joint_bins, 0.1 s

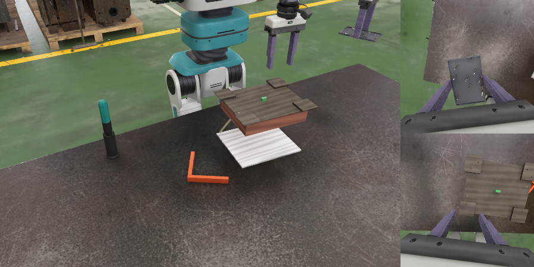R joints 108 5 -101 79 -71 84 77, 461 30 268, 0 0 -100, -9 -100 0, 70. L joints 111 84 -98 97 -86 102 37, 388 503 277, 0 0 -100, 40 -92 0, 96. Torso joints 392. Base. Camera 1351 -741 802, -72 37 -59, 46 89 0

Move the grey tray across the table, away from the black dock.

128 128 128 128 128 128 128 140 128 128 128 128 128 128 128 171 128 128 128 128
